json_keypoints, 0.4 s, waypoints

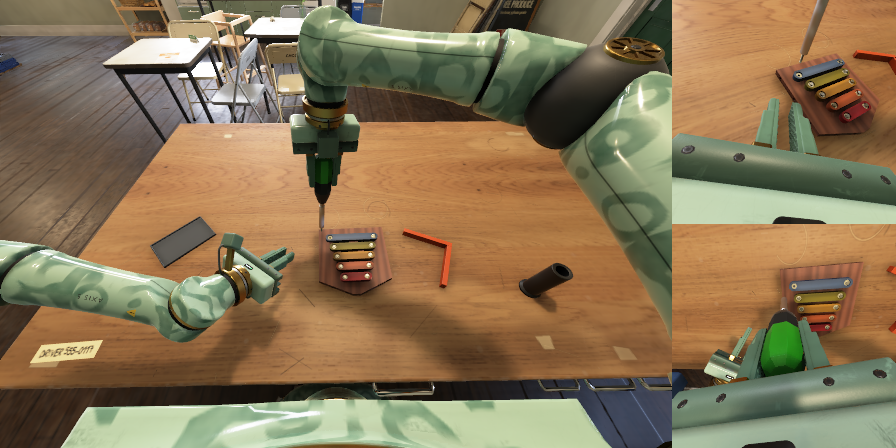R 512 21 234, -7 7 -100, 17 -98 -8, 34. L 418 112 92, 71 -50 -50, -57 -82 0, 13. Base. Camera 165 -1 543, 60 -1 -80, -1 -100 0
{"right": {"points": [519.8, 12.6, 353.8, 506.9, 47.6, 236.6, 516.3, -5.6, 232.2]}, "left": {"points": [333.1, 171.3, 151.9, 408.4, 98.0, 91.6, 427.6, 125.4, 91.5]}, "base": [0.0, 0.0, 0.000]}

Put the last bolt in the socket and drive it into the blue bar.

{"right": {"points": [508.6, 10.2, 339.3, 507.9, 20.8, 219.3, 511.5, 1.1, 219.2]}, "left": {"points": [330.0, 173.7, 152.8, 405.4, 100.4, 92.6, 424.6, 127.7, 92.6]}}
